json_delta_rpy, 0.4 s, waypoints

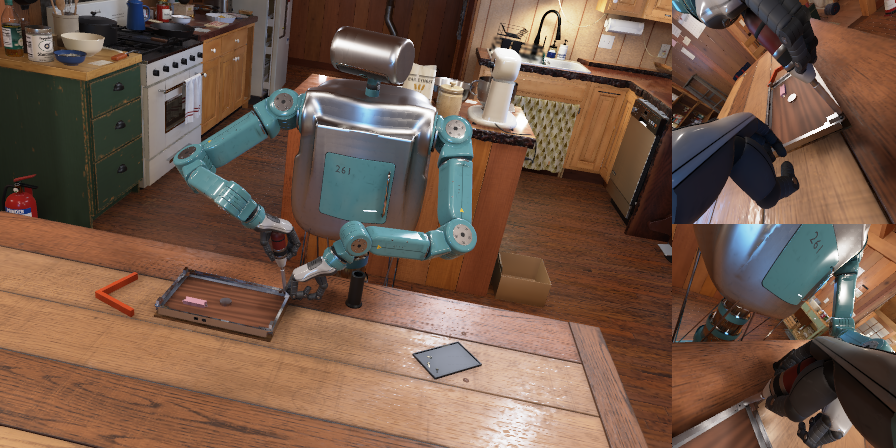R 347 -157 147, -7 16 -98, -48 86 18, 25, tips 16 25 124, 23 66 125, 5 65 124. L 429 -66 72, 0 0 -100, -33 94 0, 3, tips 17 -34 107, 18 -60 108, 6 -44 74. Base. Camera 1664 115 911, -89 -9 -44, -16 98 12

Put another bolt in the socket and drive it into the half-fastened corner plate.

{"right": {"position": {"x": 9.1, "y": -17.3, "z": -6.3}, "rotation": {"roll": 7.9, "pitch": 4.1, "yaw": 0.3}, "grip": 0.11, "thumb": {"thumb_x": 3.2, "thumb_y": 34.0, "thumb_z": -13.5}, "index": {"index_x": -1.7, "index_y": -11.7, "index_z": -3.1}, "middle": {"middle_x": 0.0, "middle_y": -12.7, "middle_z": -5.0}}, "left": {"position": {"x": 0.1, "y": 0.1, "z": -0.4}, "thumb": {"thumb_x": 0.0, "thumb_y": -0.8, "thumb_z": -0.1}, "index": {"index_x": 0.0, "index_y": 1.0, "index_z": -0.5}, "middle": {"middle_x": -0.1, "middle_y": -0.2, "middle_z": -0.2}}}
